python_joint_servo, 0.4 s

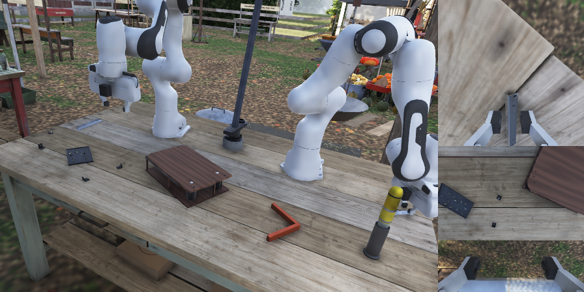R joints 3 -11 10 137 2 54 12, 515 -246 292, 0 0 -100, 0 100 0, 80. L joints -53 23 -20 149 30 13 25, 130 768 25, -3 -2 -100, 81 58 -4, 24. Camera 1263 511 648, -82 -38 -43, -45 89 8
right.servo_j([0.059, -0.188, 0.183, 2.389, 0.042, 0.938, 0.213])
right.gripper.move(0.080)
left.servo_j([-0.918, 0.403, -0.357, 2.592, 0.526, 0.228, 0.429])
left.gripper.move(0.024)

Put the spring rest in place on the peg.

left.servo_j([-0.942, 0.430, -0.329, 2.578, 0.548, 0.214, 0.413])
